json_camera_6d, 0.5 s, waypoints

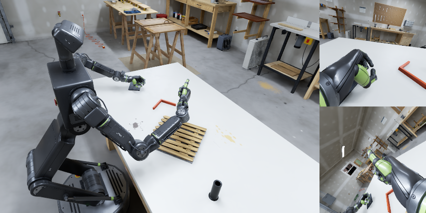R 104 -119 1264, -54 -59 60, 84 -39 38, 0, tips 69 93 79, 22 40 72, 5 33 61, -11 31 60, -28 40 71. L -133 -162 1699, 66 75 6, -67 62 -41, 0, tips 17 -36 106, 18 -58 108, 6 -44 74, -10 -40 66, -21 -40 59. Base. Camera 942, 4 -81 -59
{"right": {"position": [0.104, -0.119, 1.264], "rotation": [-0.011, -0.707, -0.707, 0.840, -0.389, 0.377], "gripper": 0.000, "thumb": [0.069, 0.093, 0.079], "index": [0.022, 0.040, 0.072], "middle": [0.005, 0.033, 0.061], "ring": [-0.011, 0.031, 0.060], "little": [-0.028, 0.040, 0.071]}, "left": {"position": [-0.133, -0.162, 1.699], "rotation": [0.337, -0.232, -0.912, -0.669, 0.623, -0.405], "gripper": 0.000, "thumb": [0.017, -0.036, 0.106], "index": [0.018, -0.058, 0.108], "middle": [0.006, -0.044, 0.074], "ring": [-0.010, -0.040, 0.066], "little": [-0.021, -0.040, 0.059]}, "base": [0.000, 0.000, 0.000]}

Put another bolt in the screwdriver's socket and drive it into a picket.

{"right": {"position": [0.185, -0.056, 1.244], "rotation": [-0.045, -0.720, -0.693, 0.944, -0.259, 0.207], "gripper": 0.000, "thumb": [0.065, 0.095, 0.079], "index": [0.022, 0.041, 0.067], "middle": [0.005, 0.036, 0.057], "ring": [-0.011, 0.033, 0.057], "little": [-0.028, 0.041, 0.070]}, "left": {"position": [-0.170, -0.175, 1.761], "rotation": [0.758, -0.059, -0.649, -0.517, 0.553, -0.653], "gripper": 0.000, "thumb": [0.018, -0.037, 0.106], "index": [0.018, -0.057, 0.108], "middle": [0.006, -0.044, 0.074], "ring": [-0.010, -0.041, 0.066], "little": [-0.021, -0.040, 0.059]}, "base": [0.000, 0.000, 0.000]}
